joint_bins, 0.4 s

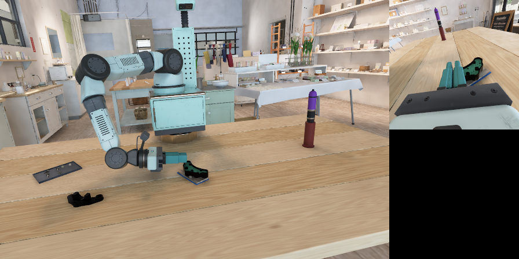R joints 55 88 30 92 33 67 25, 392 -36 57, 5 99 -11, 100 -5 0, 7. Camera 1149 -133 392, -94 18 -29, 20 98 -6

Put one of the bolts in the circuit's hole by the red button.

127 129 128 128 128 128 128 11
